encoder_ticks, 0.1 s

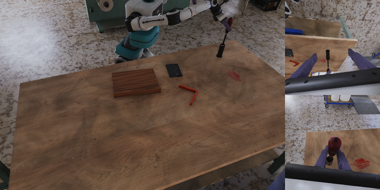R joints 109 4 -94 61 -94 59 -147, 673 87 1001, 60 34 -73, 49 -87 0, 30. L joints 84 81 -38 119 106 -95 13, 411 319 1042, 50 -29 -82, 50 87 0, 118. Torso joints 224. Base. Camera 682 -1444 1693, -30 65 -70, 91 42 0
3287,2090,980,2743,974,2723,381,30,2999,2972,1611,3400,3250,966,2192,118,224,0,0,2048

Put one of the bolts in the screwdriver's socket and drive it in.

3301,2084,991,2725,986,2738,366,1,2999,2972,1612,3400,3250,966,2193,118,224,0,0,2048
